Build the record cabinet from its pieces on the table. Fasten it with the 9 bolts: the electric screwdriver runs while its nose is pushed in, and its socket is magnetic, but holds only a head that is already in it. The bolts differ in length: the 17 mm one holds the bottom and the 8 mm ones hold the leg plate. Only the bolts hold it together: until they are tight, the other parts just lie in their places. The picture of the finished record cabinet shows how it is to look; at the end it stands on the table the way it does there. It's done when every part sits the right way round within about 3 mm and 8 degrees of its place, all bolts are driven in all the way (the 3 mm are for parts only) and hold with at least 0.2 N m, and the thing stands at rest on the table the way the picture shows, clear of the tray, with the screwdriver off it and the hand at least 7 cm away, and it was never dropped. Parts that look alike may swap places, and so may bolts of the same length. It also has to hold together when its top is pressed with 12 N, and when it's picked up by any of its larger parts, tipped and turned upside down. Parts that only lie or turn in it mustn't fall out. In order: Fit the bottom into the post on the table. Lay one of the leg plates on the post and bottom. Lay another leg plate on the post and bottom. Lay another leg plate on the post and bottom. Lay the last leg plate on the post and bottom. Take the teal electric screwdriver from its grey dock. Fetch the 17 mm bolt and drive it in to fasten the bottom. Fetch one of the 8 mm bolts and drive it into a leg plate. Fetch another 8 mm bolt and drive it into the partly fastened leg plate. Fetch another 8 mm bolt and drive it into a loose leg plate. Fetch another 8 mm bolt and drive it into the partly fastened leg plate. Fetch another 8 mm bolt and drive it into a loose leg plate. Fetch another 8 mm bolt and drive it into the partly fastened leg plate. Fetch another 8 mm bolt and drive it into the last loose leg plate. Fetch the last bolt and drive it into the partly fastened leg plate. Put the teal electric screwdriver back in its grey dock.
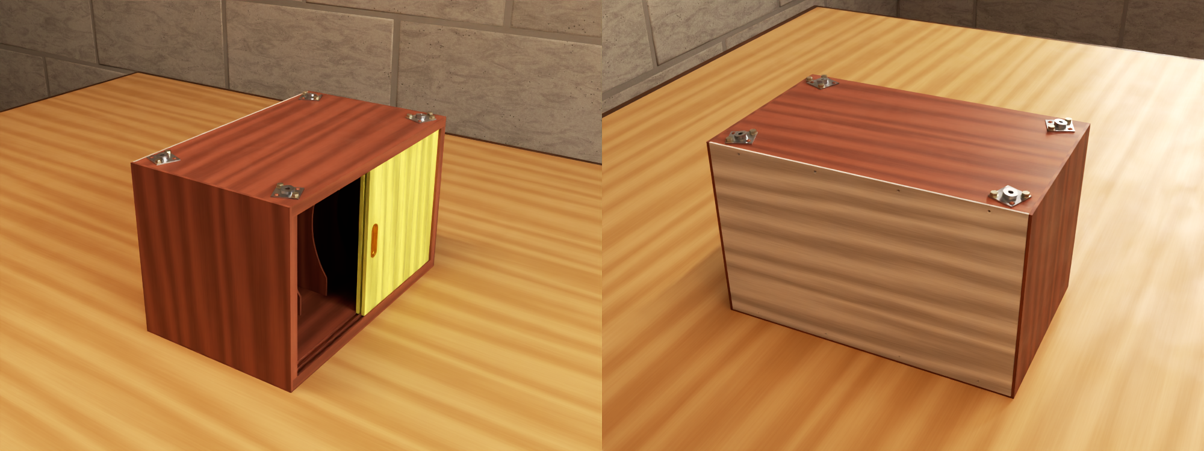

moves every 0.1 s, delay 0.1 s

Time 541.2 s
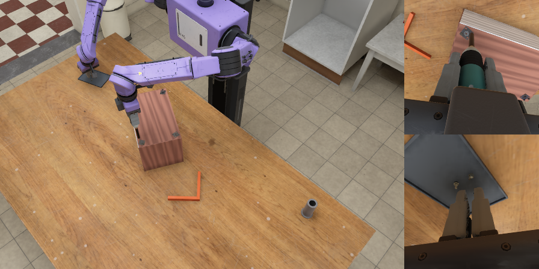C554 R352833587478594526424500435009e388730635 L436761455500600500459500591031e519698465

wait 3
Re499490492
Re498480483
Re497472475
Re498469470
R500499500e500468465
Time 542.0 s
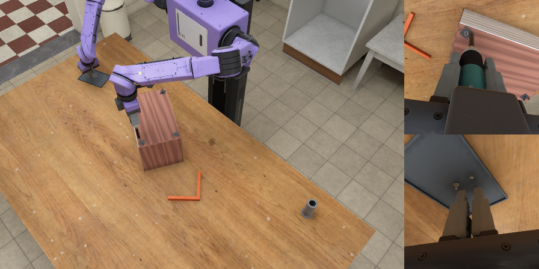C554 R352833587478594526424500435009e387723628 L436761455500600500459500591031e519698465

Re502469461
Re505471459
Re505478467
hold
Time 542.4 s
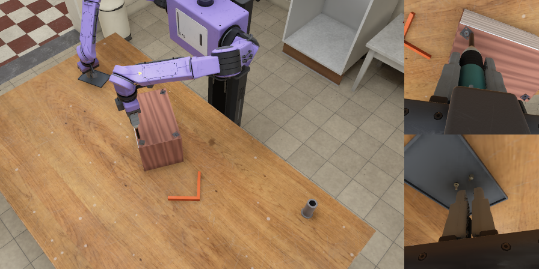C554 R352833587478594526424500435009e388713616 L436761455500600500459500591031e519698465

hold
R500500501 L500499501
hold
hold
